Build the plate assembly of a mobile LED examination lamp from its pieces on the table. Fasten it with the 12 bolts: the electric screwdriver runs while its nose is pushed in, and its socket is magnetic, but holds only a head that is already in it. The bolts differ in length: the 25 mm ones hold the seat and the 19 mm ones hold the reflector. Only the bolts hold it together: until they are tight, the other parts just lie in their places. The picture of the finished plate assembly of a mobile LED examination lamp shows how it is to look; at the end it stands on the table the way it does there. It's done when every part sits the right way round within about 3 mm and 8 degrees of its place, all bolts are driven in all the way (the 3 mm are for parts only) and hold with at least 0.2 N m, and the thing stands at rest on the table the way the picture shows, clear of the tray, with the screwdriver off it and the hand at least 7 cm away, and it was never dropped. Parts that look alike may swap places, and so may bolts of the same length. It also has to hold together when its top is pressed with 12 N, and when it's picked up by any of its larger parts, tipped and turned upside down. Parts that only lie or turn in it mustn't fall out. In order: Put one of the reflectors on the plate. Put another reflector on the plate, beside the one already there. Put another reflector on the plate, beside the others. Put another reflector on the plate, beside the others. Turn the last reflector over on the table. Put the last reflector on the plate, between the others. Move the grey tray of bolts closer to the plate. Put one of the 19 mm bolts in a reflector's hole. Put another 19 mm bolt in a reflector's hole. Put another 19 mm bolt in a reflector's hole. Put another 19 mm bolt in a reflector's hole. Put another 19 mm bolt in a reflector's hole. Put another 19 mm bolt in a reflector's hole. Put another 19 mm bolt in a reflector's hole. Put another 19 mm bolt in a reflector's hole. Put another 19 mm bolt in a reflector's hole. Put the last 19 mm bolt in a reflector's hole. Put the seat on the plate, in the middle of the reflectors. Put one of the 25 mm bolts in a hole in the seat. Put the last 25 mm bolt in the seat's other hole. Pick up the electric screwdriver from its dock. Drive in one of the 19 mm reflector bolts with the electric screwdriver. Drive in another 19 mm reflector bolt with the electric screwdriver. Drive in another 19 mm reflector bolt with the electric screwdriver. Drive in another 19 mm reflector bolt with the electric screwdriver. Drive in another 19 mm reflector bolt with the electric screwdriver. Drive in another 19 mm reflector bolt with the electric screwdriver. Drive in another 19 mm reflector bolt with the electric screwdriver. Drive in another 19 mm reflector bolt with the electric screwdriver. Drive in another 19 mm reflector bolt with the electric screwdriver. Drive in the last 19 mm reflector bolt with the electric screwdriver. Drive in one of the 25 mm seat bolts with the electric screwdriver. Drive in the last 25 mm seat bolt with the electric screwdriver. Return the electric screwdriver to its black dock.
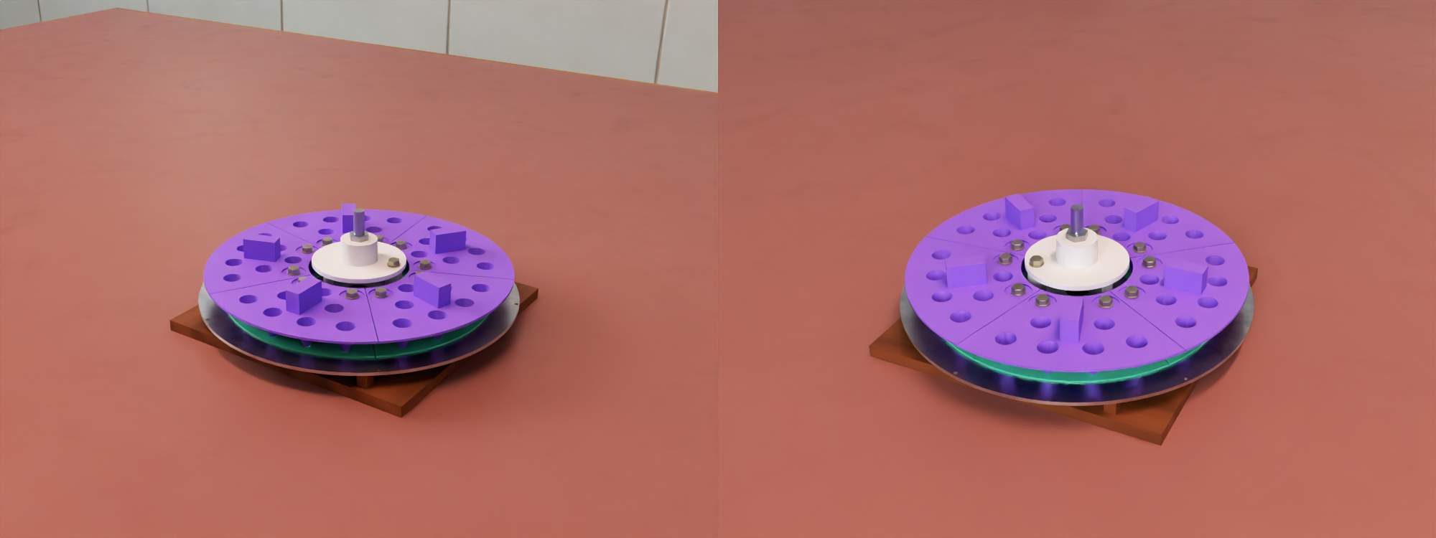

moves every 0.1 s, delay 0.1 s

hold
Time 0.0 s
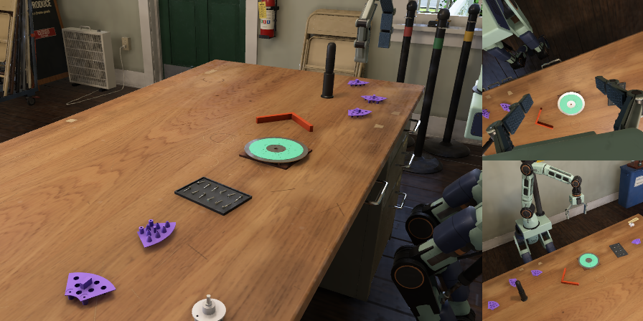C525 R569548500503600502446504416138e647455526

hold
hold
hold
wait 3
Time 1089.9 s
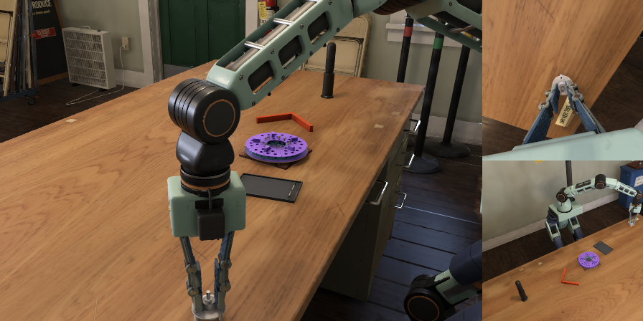C525 R487608382499600501598501522018e555504427

R499475506500502500500
R497473513500506500500
R494471523500509499500
R493471530500511499500
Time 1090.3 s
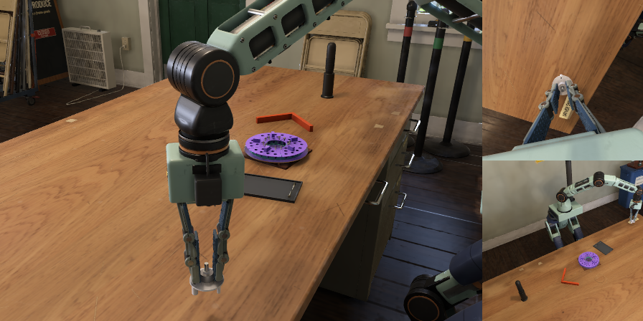C525 R486597388499600501599501514018e558498431

R492471536500514500500
R493471542500516500500
R494473545500517499500
R495475547501517499500
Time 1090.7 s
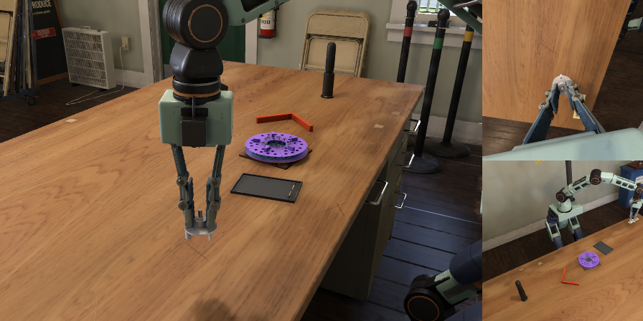C525 R483583408500600500599500487018e561491440

R496476547501517500500
R498477547500518500500
R499480548500519500500
R500483549500519499500
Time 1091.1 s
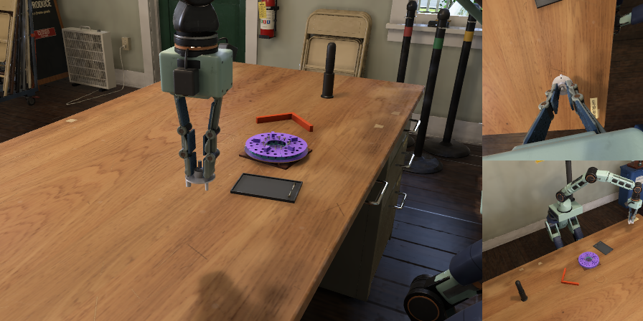C525 R482574427499600501593501464018e565484448

R501488550501519499500
R503493551501519500500
R505496552500520500500
R508497554500521500500
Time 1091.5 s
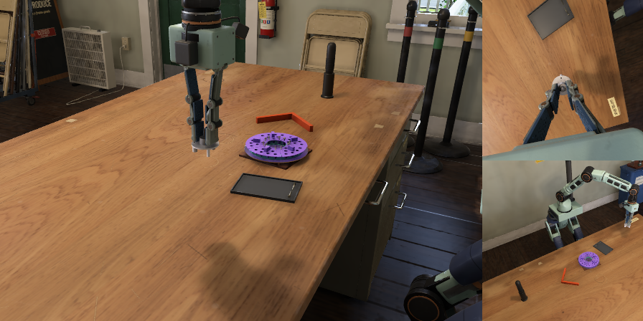C525 R484570452500600501576501435018e569481456

R510500554501521500500
R511501552501520500500
R512501552501520500500
R514502550500519499500
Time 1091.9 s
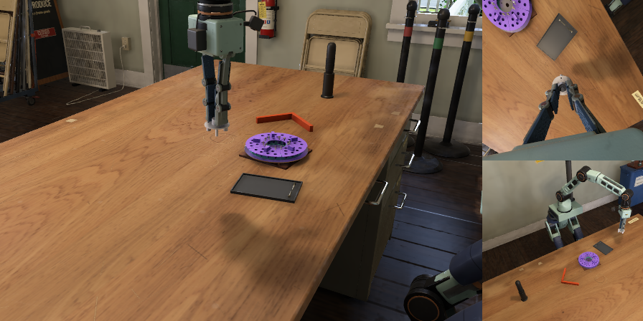C525 R489571475500600501552501415018e573478464

R517505549500519499500
R519509547500519500500
R521513546501519500500
R523517546501518500500
